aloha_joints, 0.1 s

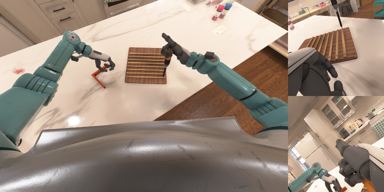R joints 28 47 -37 106 141 -31 -9, 452 -85 229, -26 96 -6, 95 26 14, 0, tips 55 100 78, 22 40 58, 5 35 59. L joints 58 25 -39 51 87 -88 -59, 522 192 45, -36 -12 -93, -26 96 -3, 3, tips 18 -34 106, 19 -60 108, 6 -43 74. Torso joints 280. Base. Head -4 68. Camera 136 -4 549, 37 -3 -93, -7 -100 0
[1.010, 0.433, -0.683, 0.892, 1.527, -1.536, -1.029, 0.03, 0.018, -0.034, 0.106, 0.019, -0.060, 0.108, 0.006, -0.043, 0.074, 0.495, 0.824, -0.654, 1.848, 2.454, -0.547, -0.158, 0.00, 0.055, 0.100, 0.078, 0.022, 0.040, 0.058, 0.005, 0.035, 0.059, 0.280, 0.000, 0.000, 0.000, -0.068, 1.186]

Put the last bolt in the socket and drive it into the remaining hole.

[1.009, 0.434, -0.683, 0.892, 1.527, -1.536, -1.029, 0.02, 0.018, -0.033, 0.106, 0.019, -0.059, 0.108, 0.006, -0.043, 0.074, 0.493, 0.822, -0.654, 1.845, 2.452, -0.549, -0.162, 0.00, 0.054, 0.100, 0.078, 0.022, 0.043, 0.057, 0.005, 0.039, 0.055, 0.280, 0.000, 0.000, 0.000, -0.067, 1.186]
